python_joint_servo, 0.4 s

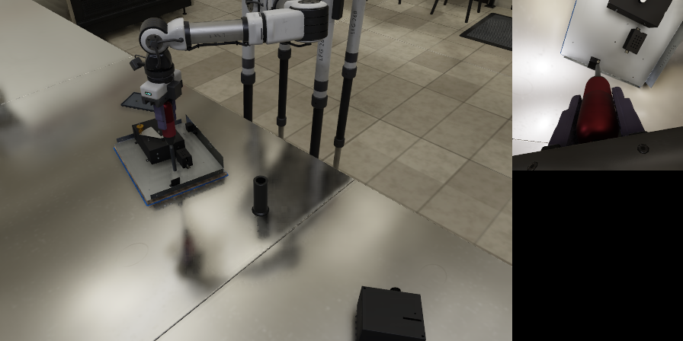R joints -55 100 89 103 80 88 31, 741 25 236, 1 -1 -100, -98 -18 -1, 36. Torso joints 676. Base. Camera 1393 739 856, -64 -43 -64, -56 83 0
arm.servo_j([-0.960, 1.746, 1.549, 1.798, 1.398, 1.544, 0.547])
arm.gripper.move(0.036)
torso.move(0.676)
base.move(0.000, 0.000, 0.000)

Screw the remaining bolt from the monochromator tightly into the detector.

arm.servo_j([-0.960, 1.759, 1.534, 1.798, 1.383, 1.556, 0.544])
arm.gripper.move(0.000)
